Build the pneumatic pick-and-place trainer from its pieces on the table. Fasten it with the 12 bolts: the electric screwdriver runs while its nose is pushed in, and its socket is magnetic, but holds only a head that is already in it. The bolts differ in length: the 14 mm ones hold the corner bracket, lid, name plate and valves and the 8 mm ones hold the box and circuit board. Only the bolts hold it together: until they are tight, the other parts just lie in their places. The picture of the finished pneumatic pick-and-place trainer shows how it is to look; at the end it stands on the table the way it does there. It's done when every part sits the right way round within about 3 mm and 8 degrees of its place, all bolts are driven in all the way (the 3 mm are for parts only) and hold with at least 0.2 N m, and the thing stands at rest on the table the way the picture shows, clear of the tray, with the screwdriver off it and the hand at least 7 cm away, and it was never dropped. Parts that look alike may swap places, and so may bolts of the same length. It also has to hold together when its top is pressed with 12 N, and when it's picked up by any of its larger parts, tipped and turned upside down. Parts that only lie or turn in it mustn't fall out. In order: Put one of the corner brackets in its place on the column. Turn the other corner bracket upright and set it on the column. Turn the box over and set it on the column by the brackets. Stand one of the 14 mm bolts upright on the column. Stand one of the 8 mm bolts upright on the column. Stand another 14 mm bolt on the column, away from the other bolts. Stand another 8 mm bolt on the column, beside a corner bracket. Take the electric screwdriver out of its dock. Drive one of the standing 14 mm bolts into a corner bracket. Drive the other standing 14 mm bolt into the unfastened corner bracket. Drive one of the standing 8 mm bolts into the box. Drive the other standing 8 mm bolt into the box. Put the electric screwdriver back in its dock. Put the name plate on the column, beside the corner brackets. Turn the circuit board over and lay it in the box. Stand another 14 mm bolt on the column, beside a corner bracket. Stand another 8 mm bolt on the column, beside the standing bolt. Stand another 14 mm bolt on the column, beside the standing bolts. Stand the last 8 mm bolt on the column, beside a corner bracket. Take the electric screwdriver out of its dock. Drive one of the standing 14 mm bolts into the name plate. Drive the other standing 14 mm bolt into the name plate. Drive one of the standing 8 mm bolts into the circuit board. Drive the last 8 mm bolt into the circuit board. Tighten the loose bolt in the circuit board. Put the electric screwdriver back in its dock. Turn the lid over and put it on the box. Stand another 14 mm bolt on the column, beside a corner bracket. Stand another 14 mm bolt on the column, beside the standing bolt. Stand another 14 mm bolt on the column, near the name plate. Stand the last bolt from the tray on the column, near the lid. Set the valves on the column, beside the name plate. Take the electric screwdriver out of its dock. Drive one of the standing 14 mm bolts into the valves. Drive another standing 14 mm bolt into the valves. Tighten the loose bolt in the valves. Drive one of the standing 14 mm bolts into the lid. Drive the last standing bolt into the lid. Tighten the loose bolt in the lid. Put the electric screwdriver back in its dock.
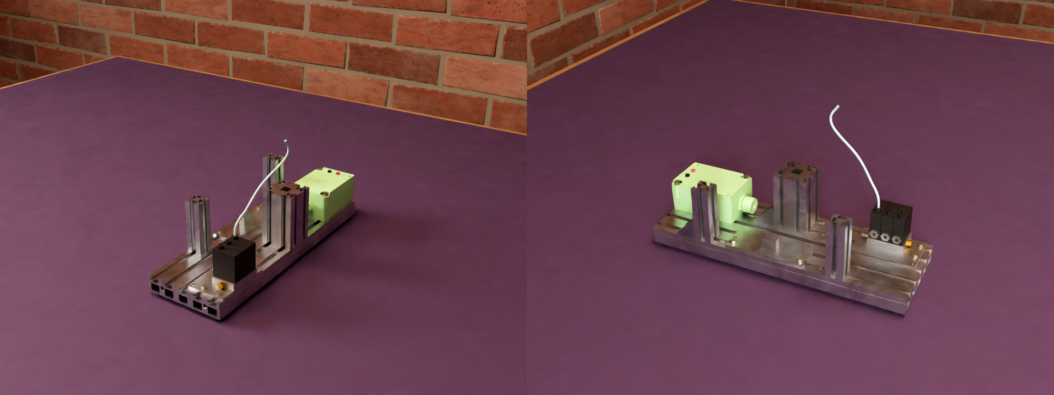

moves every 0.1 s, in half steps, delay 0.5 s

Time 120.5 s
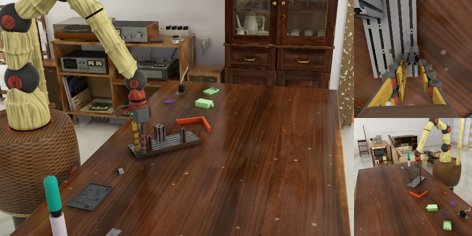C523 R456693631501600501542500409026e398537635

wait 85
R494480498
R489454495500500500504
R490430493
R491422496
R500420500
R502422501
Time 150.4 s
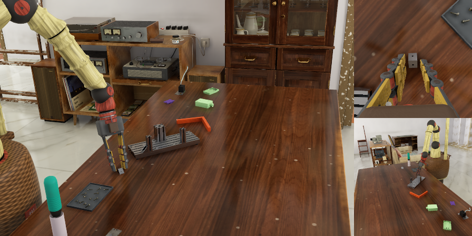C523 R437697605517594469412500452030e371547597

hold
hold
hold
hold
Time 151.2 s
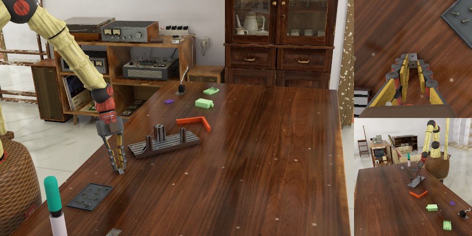C523 R437697605517594469412500452017e371547597

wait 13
R498494499
R498480499
R500464500502502501500
R501464496511502505500
R501478488522504510500
R498492484534504513500
R500496486544506517500e537474455
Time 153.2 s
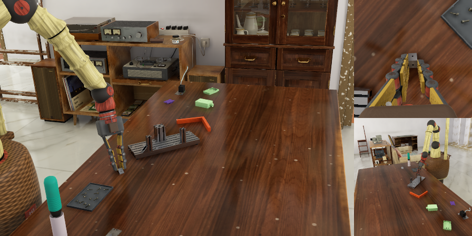C523 R438696605517594469412500452017e370547597

R501496488548508518500
R502496489550508519500
R498502489552506520500
R499498490556508520500
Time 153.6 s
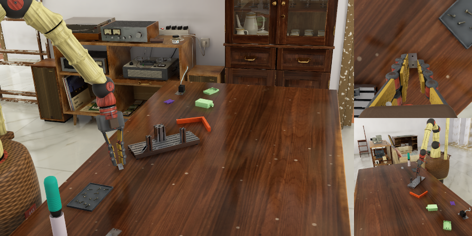C523 R438692604511598482411502454017e370541591

R499496490561508521500
R502496489564508523500
R502498489566508524500
R505498489566510524500
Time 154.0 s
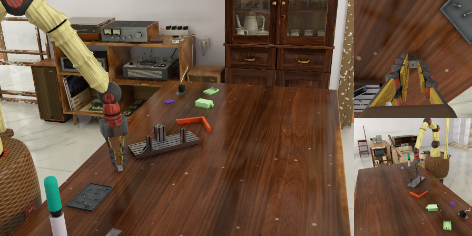C523 R438692601496598521408504461017e377540580

R502498489564510523500
R501500488564510523500
R499500487564510523500
R499506483556508520500
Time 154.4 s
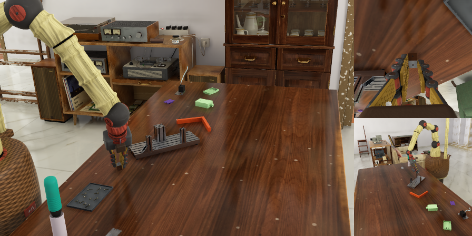C523 R439692599483578561405504468017e388551565

R500510481543506514500
R497516486523504508500
R494520494509502504500
R494514498
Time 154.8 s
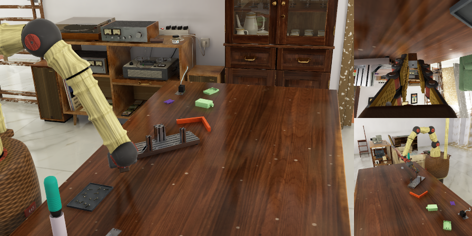C523 R441693597479547586403502475017e402570551

hold
hold
hold
hold
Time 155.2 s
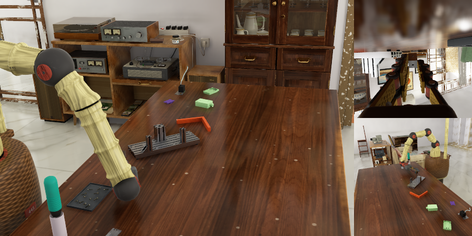C523 R441697594479527594402500478017e408585544

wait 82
R497500501
R497504501
R497504501
R498502499
R497500498
R498496499
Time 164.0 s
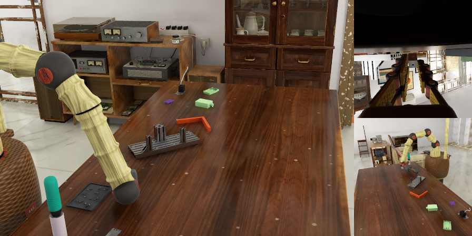C523 R441697595479527594402499478017e408586544

hold
hold
R497496498
hold
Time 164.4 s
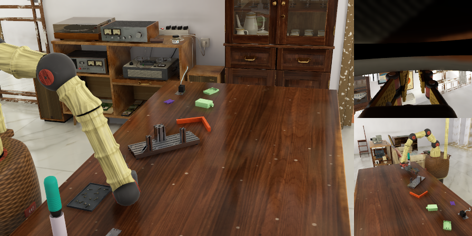C523 R441698595479526594402499478017e409587544

hold
hold
hold
hold
R498496499500500500515
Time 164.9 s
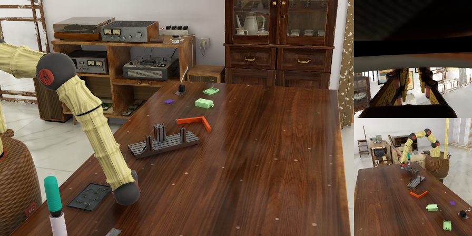C523 R441698594479527594402499478017e409586544

R498498499501500498513
hold
hold
hold
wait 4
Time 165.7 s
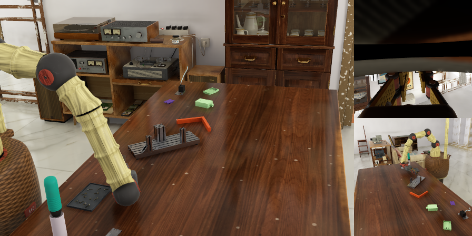C523 R441699595479527594402500478031e409587544

hold
hold
hold
hold
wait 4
